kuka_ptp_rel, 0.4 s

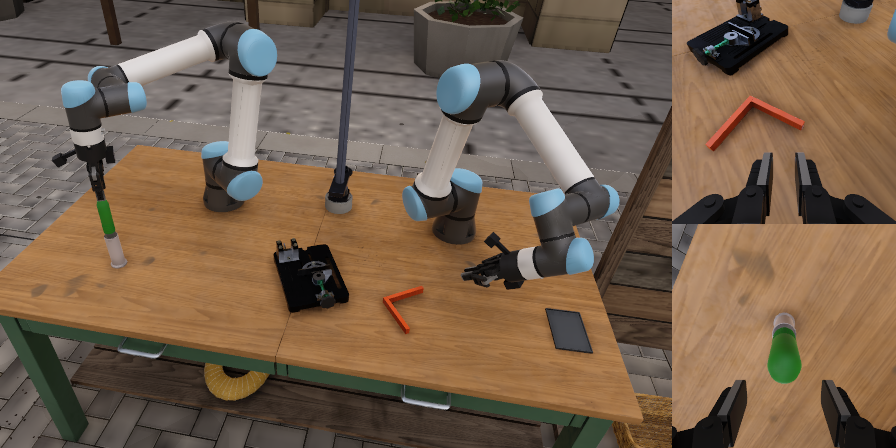R joints -42 -10 110 103 91 -163, 459 -606 276, 2 -4 -100, -86 -50 0, 57. L joints -35 13 103 69 67 20, 481 434 178, -33 -71 -62, -90 43 0, 17. Camera 1505 226 1048, -79 -12 -60, -18 98 3

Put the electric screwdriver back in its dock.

R: PTP_REL {A1 0.04, A2 -0.49, A3 -2.89, A4 -3.37, A5 0.00, A6 0.04}
